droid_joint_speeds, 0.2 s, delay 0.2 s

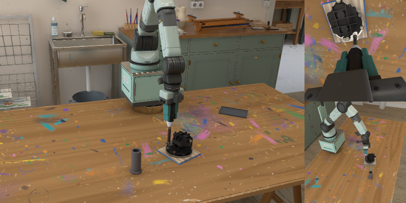R joints 8 38 4 113 -5 29 -20, 444 -70 157, 0 0 -100, 34 -94 0, 30. Camera 1626 -619 775, -86 34 -39, 35 94 4

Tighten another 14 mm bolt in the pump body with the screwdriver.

[0.00, 0.01, 0.00, -0.01, 0.00, 0.00, 0.00, 1.00]
